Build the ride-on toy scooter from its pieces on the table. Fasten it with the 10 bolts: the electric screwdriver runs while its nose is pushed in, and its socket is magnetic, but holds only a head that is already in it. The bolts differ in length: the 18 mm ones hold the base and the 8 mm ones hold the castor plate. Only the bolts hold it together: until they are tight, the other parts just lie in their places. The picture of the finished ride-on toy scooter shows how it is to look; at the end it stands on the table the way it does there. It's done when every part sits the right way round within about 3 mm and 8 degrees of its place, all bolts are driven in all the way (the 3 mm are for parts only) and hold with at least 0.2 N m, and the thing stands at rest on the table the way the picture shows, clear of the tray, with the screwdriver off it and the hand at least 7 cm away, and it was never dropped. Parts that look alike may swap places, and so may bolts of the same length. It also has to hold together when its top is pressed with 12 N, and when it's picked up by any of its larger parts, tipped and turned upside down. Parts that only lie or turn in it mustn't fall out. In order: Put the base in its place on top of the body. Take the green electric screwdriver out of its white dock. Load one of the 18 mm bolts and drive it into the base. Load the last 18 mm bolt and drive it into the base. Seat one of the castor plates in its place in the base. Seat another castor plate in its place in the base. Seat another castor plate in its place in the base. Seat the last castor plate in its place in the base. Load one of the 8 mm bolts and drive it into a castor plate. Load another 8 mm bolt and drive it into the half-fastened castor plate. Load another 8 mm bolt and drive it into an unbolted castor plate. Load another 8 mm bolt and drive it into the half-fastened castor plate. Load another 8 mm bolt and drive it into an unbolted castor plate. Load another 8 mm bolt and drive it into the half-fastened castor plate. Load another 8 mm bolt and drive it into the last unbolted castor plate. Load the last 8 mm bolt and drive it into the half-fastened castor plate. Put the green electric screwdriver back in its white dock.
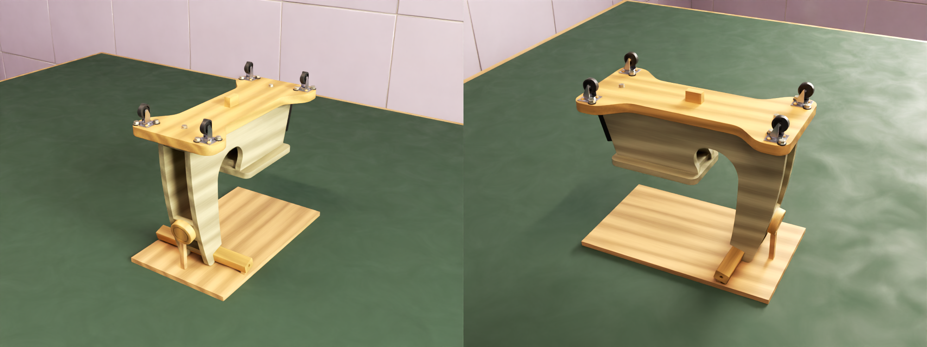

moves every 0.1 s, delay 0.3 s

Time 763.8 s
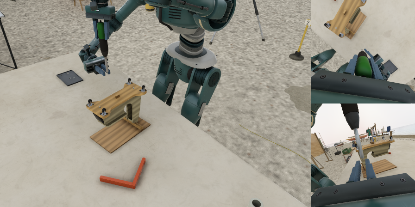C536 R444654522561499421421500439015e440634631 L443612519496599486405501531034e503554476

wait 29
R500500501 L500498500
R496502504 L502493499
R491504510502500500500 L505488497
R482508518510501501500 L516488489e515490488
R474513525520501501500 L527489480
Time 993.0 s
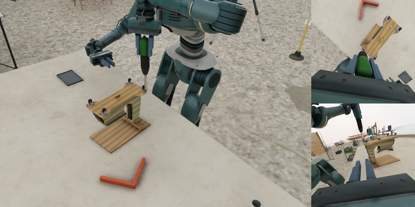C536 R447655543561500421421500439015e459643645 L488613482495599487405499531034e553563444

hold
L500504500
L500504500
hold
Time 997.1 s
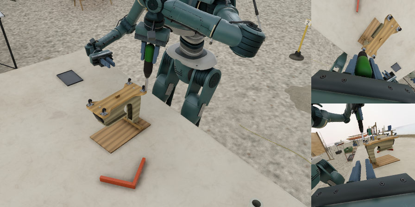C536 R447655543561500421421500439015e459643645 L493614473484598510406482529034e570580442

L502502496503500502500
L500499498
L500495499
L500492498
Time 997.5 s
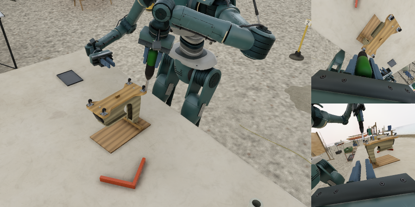C536 R447655543561500421421500439015e459643645 L494615469479596520407474526034e578582443

hold
L500497499
hold
hold
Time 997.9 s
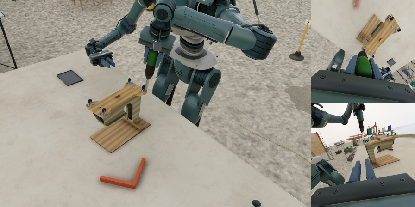C536 R447655543561500421421500439015e459643645 L495613468479596520407474526034e578582443

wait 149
L499495503498500499500
L497491507496500498500
L493483514491500495500
L491477517487500493500
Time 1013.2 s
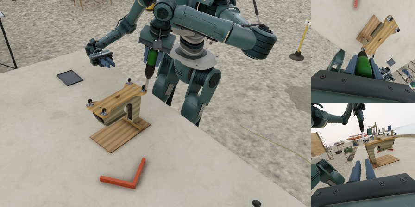C536 R447655543561500421421500439015e459643645 L495613468479596520407474526034e578582443

L497478506488498493500e473481498
L508485489493495495500
L519496471497492497500
L524505461498491498500
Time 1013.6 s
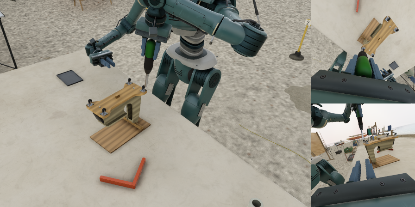C536 R447655543561500421421500439015e459643645 L492607473485599508406483528034e567578441

L524510457499490498500
L523511457499490498500
L524510457499490498500
L525508458499490498500
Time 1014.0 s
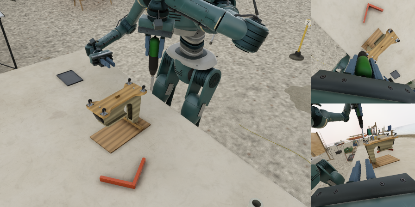C536 R447655543561500421421500439015e459643645 L498605462490600499402491520034e572576442

L526507458499491498500
L527508458499491498500
L529508457498490498500
L529508457498490498500
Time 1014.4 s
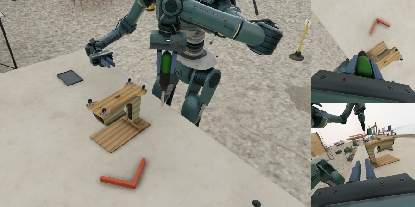C536 R447655543561500421421500439015e459643645 L508610443493600497400494505034e583579444

L528508456498490498500
L527508456499490498500
L526508457498490499500
L524508459498491499500
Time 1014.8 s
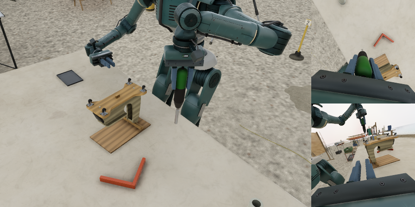C536 R447655543561500421421500439015e459643645 L519614424497600494400496491034e591581447

L525508459498491499500
L525508458498490498500e496498498
L525507457497490498500
L523506458497491499500
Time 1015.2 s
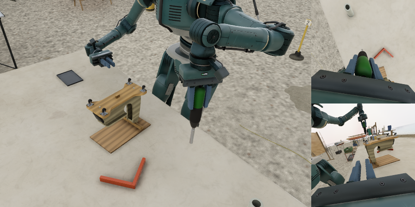C536 R447655543561500421421500439015e459643645 L530618405500600492403498477034e593582448

L521507461498491499500
L518506465498492499500
L512504474498494499500
L507502484498497500500
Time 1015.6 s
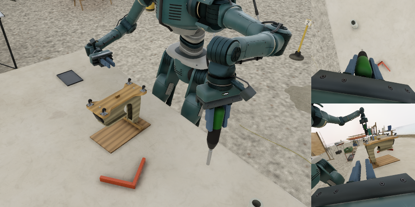C536 R447655543561500421421500439015e459643644 L541622387504599489407500463034e590581446

L502500492
hold
hold
hold
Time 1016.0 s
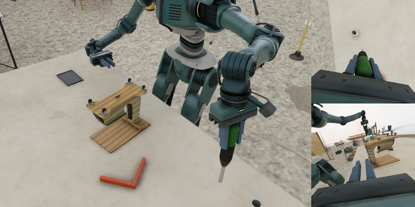C536 R447655543561500421421500439015e459643644 L547624375506599488411500455034e584582444

L499498501500499500500
hold
L500499501500500500500 B498503500
L500499500 B494510500
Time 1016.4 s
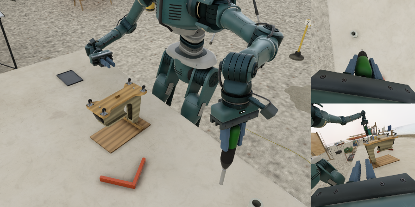C536 R447655543561500421421500439015e459643644 L547625374506599487411499455034e584582444

L501499500 B488519500
B484526500
B481530500
B481531500
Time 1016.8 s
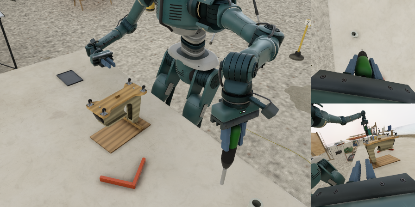C536 R450656542561500421421500439015e463643643 L550624373506599487411500454034e588582443

B481530499
B483527499
B487521500
B492513500
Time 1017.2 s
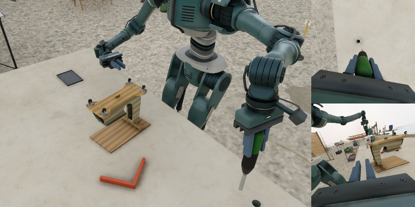C536 R462655537561500421421500439015e474643639 L562625369506599487411499454034e599582439

hold
hold
hold
hold
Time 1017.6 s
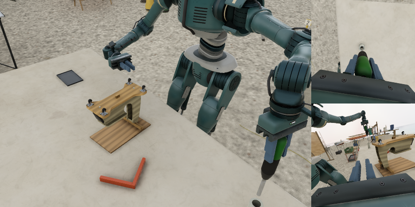C536 R473655533561500421421500439015e485643635 L573625365506599487411499454034e609582435

hold
hold
hold
hold
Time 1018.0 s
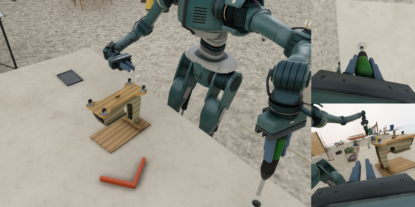C536 R472655533561500421421500439015e484643635 L572625365506599487411499454034e609582435

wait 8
L501501501500497500500
L502503501500493500500
L502505501500487500500
L502506501500482500500
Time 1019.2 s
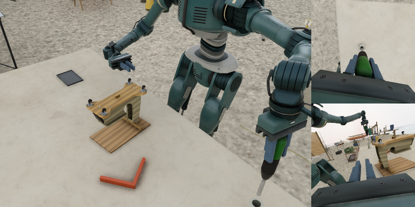C536 R472655533561500421421500439015e485643635 L572625365506599487411499454034e609582435

L501507501500485500500
L501507500500491500500
L500504500500496500500
hold
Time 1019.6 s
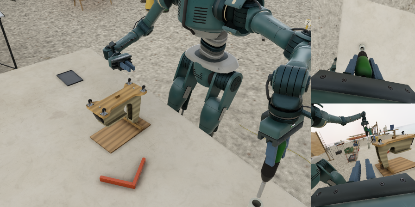C536 R472655533561500421421500439015e485643635 L573628365508599489422499437034e608582435

hold
hold
hold
hold
hold
